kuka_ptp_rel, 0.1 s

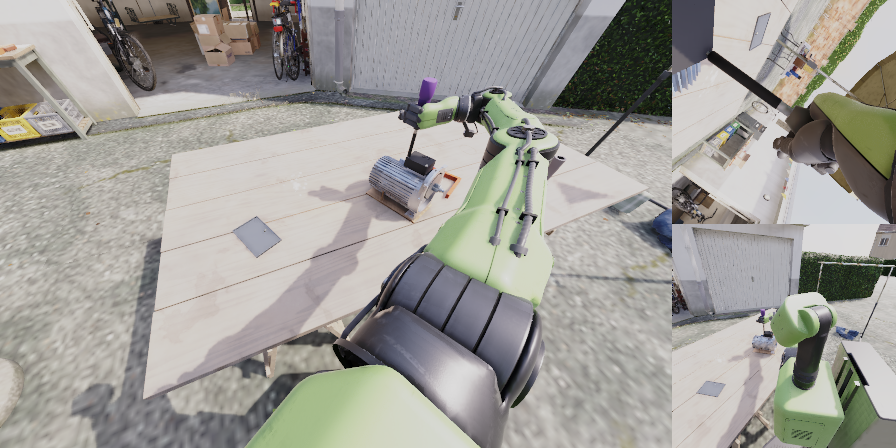R joints -10 88 29 89 -9, 409 -701 303, 98 -16 -9, 15 98 -12, 0, tips 26 62 119, 17 54 122, 6 38 71, -9 34 64. Torso joints 604. Base. Head -48 50. Camera 102 -58 595, 43 -48 -77, -74 -67 0

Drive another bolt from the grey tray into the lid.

PTP_REL {A1 -0.02, A2 -0.05, A3 -0.06, A4 0.02, A5 -0.05}
